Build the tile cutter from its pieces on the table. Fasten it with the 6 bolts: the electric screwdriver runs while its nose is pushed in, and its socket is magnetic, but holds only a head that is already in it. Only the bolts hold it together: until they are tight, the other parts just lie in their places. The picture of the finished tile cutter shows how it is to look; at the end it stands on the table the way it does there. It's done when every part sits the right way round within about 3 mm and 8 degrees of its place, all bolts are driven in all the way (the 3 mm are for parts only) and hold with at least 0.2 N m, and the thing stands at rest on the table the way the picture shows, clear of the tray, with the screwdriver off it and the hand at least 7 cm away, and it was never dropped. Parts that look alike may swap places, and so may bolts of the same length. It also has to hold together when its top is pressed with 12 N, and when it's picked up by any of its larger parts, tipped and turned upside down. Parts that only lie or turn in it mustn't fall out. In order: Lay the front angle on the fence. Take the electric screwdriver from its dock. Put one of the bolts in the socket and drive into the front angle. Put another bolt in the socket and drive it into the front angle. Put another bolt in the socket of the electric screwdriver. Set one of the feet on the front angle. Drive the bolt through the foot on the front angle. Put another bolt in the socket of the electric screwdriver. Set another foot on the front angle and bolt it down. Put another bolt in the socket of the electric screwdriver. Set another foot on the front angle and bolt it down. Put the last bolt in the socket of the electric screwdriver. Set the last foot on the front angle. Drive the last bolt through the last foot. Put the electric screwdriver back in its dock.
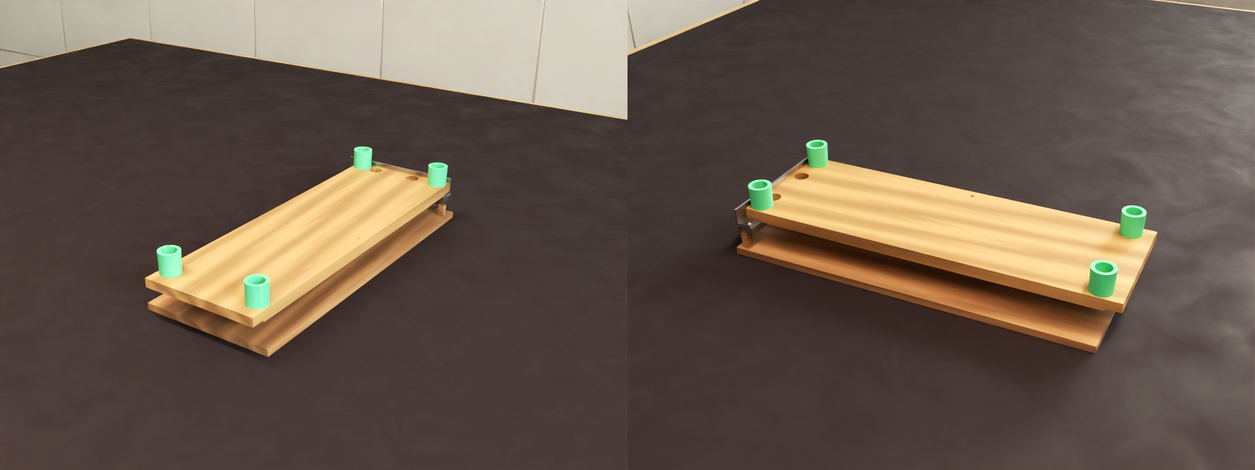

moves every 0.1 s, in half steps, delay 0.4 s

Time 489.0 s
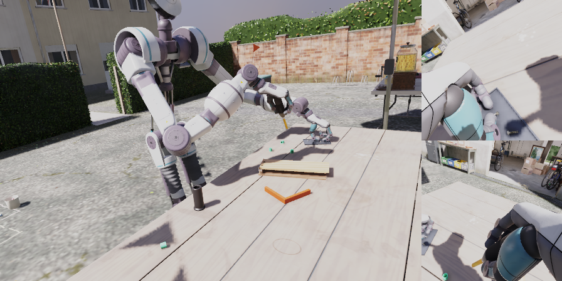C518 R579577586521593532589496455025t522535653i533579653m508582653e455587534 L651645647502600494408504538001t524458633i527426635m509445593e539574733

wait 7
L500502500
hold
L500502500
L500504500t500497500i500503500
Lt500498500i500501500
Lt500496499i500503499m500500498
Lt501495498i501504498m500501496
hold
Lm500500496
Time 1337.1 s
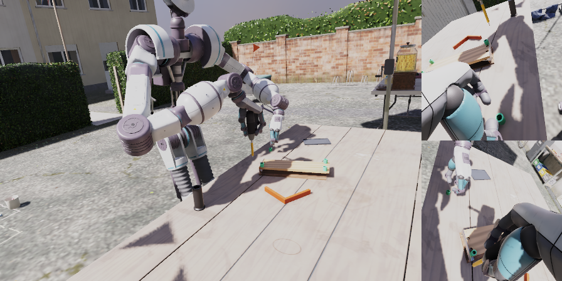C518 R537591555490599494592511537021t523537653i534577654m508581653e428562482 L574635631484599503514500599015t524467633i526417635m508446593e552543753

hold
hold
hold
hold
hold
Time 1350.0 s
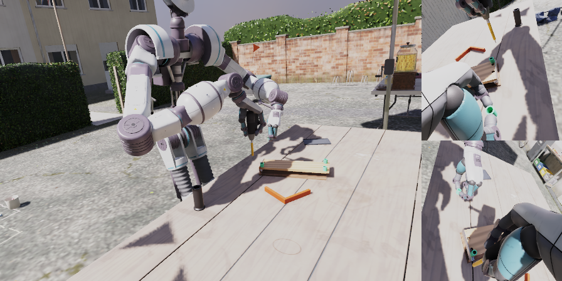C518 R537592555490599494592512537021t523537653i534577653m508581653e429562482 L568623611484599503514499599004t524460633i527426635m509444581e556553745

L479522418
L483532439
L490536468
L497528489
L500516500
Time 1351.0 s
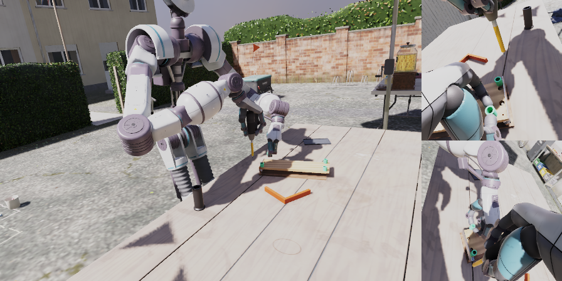C518 R537591555490599494592512537021t523537653i534577653m508581653e429562482 L561632578483598503514500599004t524460633i527426635m509444581e556581712

hold
hold
hold
hold
hold
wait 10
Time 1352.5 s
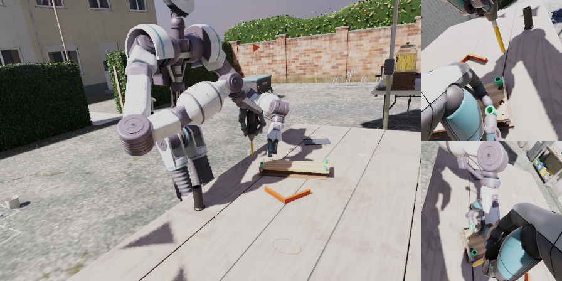C518 R537592555490599494592512537021t523537653i534577653m508581653e429562482 L561632578483598503514500599004t524460633i527426635m509444581e556581712

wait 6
Lt501497500
hold
hold
Lt500497499
hold
hold
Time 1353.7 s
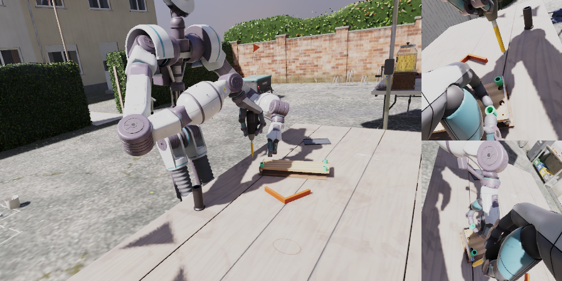C518 R537592555490599494592512537021t523537653i534577653m508581653e429562482 L561632578483598503514500599004t525460633i527426635m509444581e556581712

hold
hold
hold
hold
hold
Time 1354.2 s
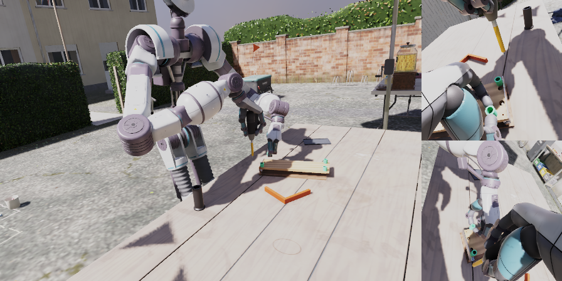C518 R537592555490599494592512537021t523537653i534577653m508581653e429562482 L561632578483598503514500599004t524460633i527426635m509444581e556581712

hold
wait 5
Rt502525492 L496502501
L485508500
L479514501
Rt501525492 L483516502
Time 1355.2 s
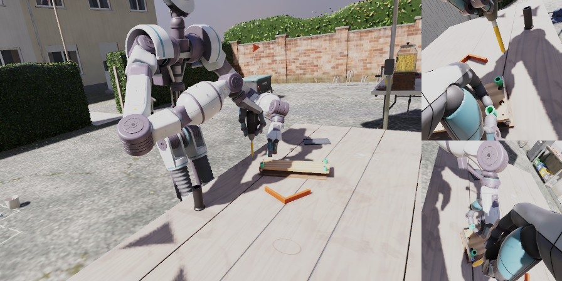C518 R537592555490599494592512537021t523537653i534577653m508581653e429562482 L561632578483598503514500599004t524460633i527426635m509444581e556581712

L491516502
L496514501
L496512499t500498499i500502499
L498506499t500499500i500501500
Lt500501500i500499500
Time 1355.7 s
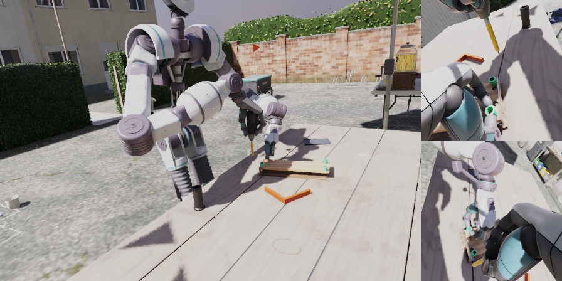C518 R537592555490599494592512537021t523537653i534577653m508581653e429562482 L557635578483598503514500599004t524460633i527426635m509444581e554582713

Rt500525492i498492498m500480490
Rt501528490i498490497m500485496 Lt500504500i499495500m500501504
Lt500505500i499494500m500501507
Rt501528489m499484495 Lt500503500m500500507
Ri498489496 Lm500500507
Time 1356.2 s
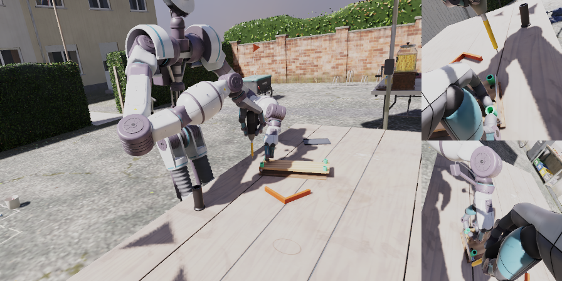C518 R537591555490599494592512537019t524540653i534576653m508581653e429562482 L557637578483598503514500599004t524460633i527426635m509444581e553583713

Lm500500505
Lm500500504
hold
Rt501527490
hold
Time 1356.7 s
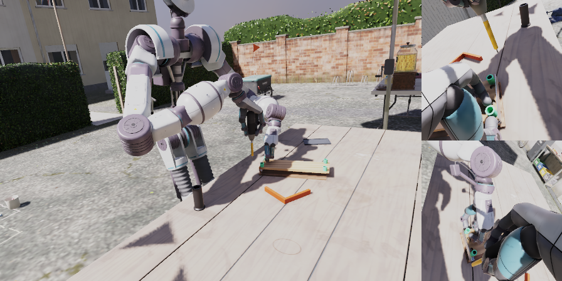C518 R537592555490599494592512537018t524540653i534576653m508581654e429562482 L557637578483598503514500599011t524464633i526420635m509445590e553583713

Rt501526490i498490497
hold
Rt501525491m500485494
hold
hold
Rt500524491i499491497
hold
hold
Ri498491497
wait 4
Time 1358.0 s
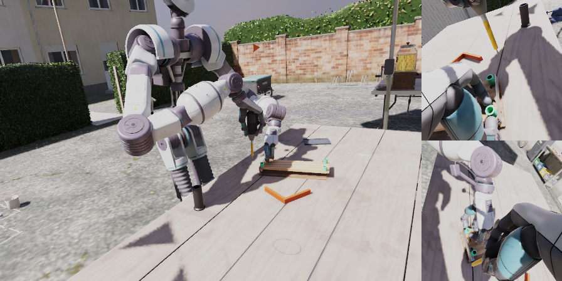C518 R537592555490599494592512537018t524540653i534576654m508581654e429562482 L557637578483598503514500599011t524464633i526420635m509445592e553583713

hold
hold
hold
hold
hold
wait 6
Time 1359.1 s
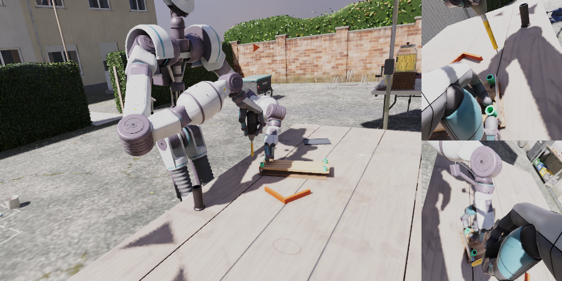C518 R537592555490599494592512537018t524540653i534576654m508581654e429562482 L557637578483598503514500599011t524464633i526420635m509445592e553583713

hold
Rm500484493
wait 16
Ri499492497
hold
hold
Rm500483492
hold
Rt500525491
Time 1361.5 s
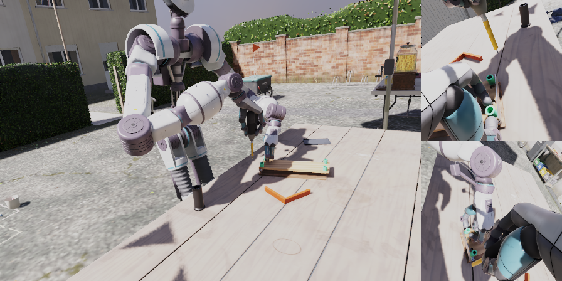C518 R537592555490599494592512537018t524540653i534576654m508581654e429562482 L557637578483598503514500599011t524464633i526420635m509445592e553583713

hold
hold
hold
hold
hold
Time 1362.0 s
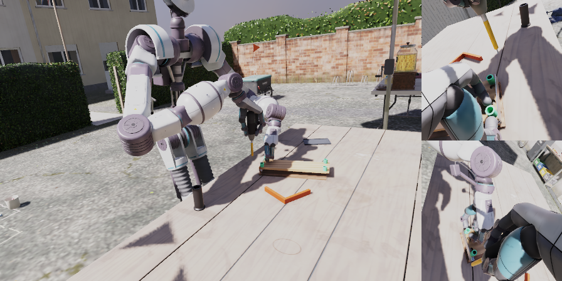C518 R537592555490599494592512537018t524540653i534576653m509581654e429562482 L557637578483598503514500599011t524464633i526420635m509445592e553583713

hold
hold
hold
hold
hold
Rt501525491m499482492
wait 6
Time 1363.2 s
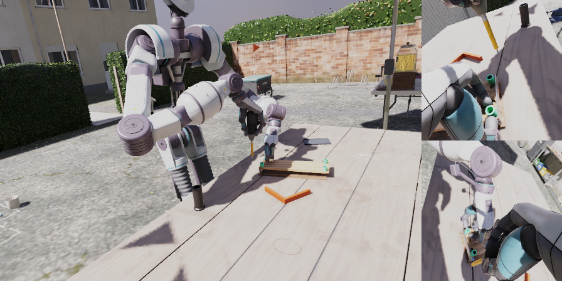C518 R537592555490599494592512537018t524540653i534576653m508581654e429562482 L557637578483598503514500599011t524464633i526420635m509445592e553583713

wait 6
Ri498492498
Rm499482491
hold
Rt500524491
hold
hold
hold
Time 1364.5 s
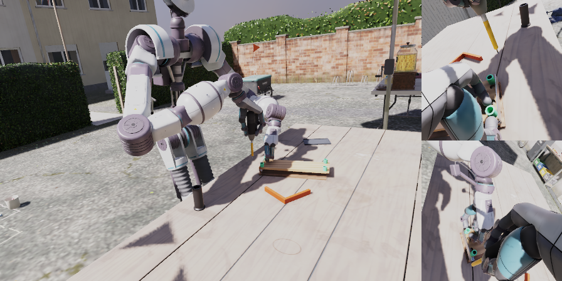C518 R537592555490599494592512537018t524540653i534576654m508581654e429562482 L557637578483598503514500599011t524464633i526420635m509445592e553583713

Rt500525491
hold
hold
hold
hold
Rt500524491
hold
hold
hold
hold
hold
Rt499524491
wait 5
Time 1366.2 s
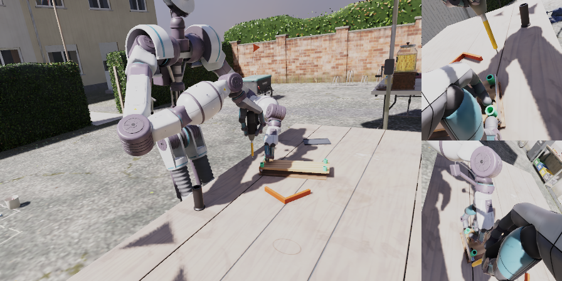C518 R537592555490599494592512537018t524540653i534576654m507581654e429562482 L557637578483598503514500599011t524464633i526420635m509445592e553583713

hold
hold
hold
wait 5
Rm501482491
hold
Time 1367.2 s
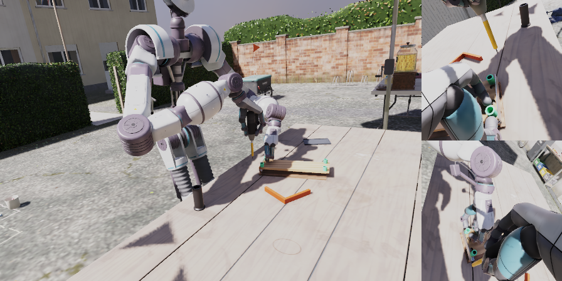C518 R537592555490599494592512537018t524540653i534576654m507581654e429562482 L557637578483598503514500599011t524464633i526420635m509445592e553583713

hold
Rm499481491
hold
hold
hold
hold
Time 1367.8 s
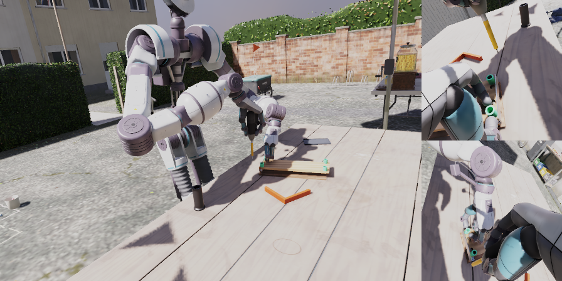C518 R537592555490599494592512537018t524540653i534576654m509581654e429562482 L557637578483598503514500599011t524464633i526420635m509445592e553583713

hold
hold
hold
hold
hold
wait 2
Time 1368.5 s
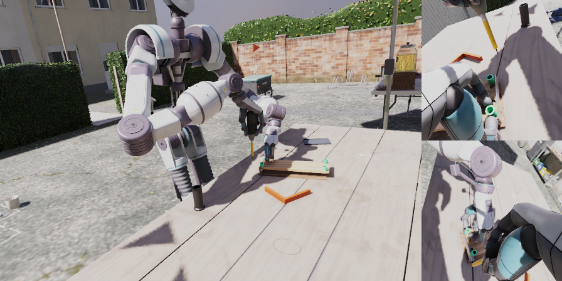C518 R537592555490599494592512537018t523540653i534576654m507581654e429562482 L557637578483598503514500599011t524464633i526420635m509445592e553583713

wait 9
Rm500481490
hold
hold
Rt499524491
hold
Rt499525491
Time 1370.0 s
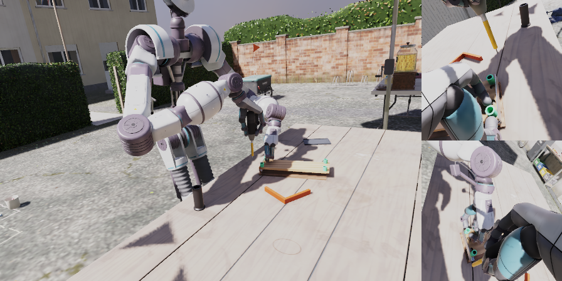C518 R537592555490599494592512537018t523540653i534576654m507581654e429562482 L557637578483598503514500599011t524464633i526420635m509445592e553583713

hold
hold
hold
hold
Rt499524491
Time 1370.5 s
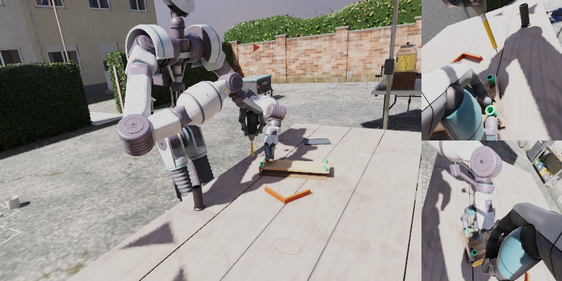C518 R537592555490599494592512537018t523540653i533575654m507581654e429562482 L557637578483598503514500599011t524464633i526420635m509445592e553583713

hold
hold
Rm501480490
hold
hold
Rt500525491
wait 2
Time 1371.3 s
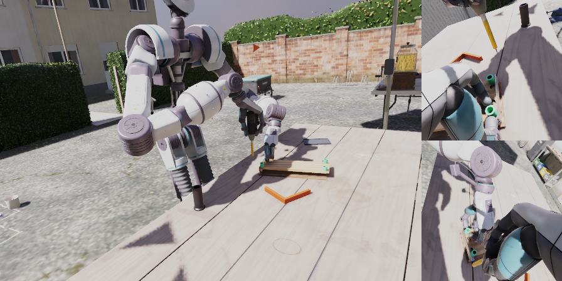C518 R537592555490599494592512537018t523540653i533575654m507581654e429562482 L557637578483598503514500599011t524464633i526420635m509445592e553583713

Ri499494498
hold
hold
hold
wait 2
Rt501524492
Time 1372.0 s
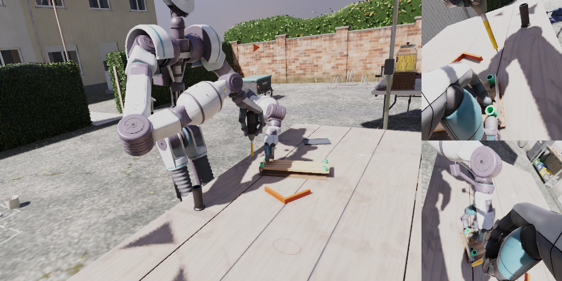C518 R537592555490599494592512537018t523539653i534575654m509581654e429562482 L557637578483598503514500599011t524464633i526420635m509445592e553583713

hold
hold
hold
hold
hold
hold
